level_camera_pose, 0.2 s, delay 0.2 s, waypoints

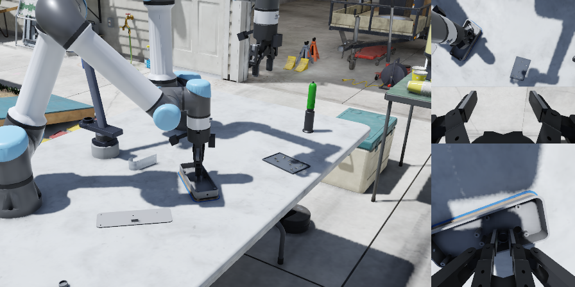R -39 715 1446, 1 100 0, 4 0 100, 19. L 161 398 1528, 0 100 0, 56 0 83, 85. Camera 758, 1 40 92, 100 -2 0
R490679612501600500504500600019 L540600632500600500556500583085

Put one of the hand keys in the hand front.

R490680612501600500504500600025
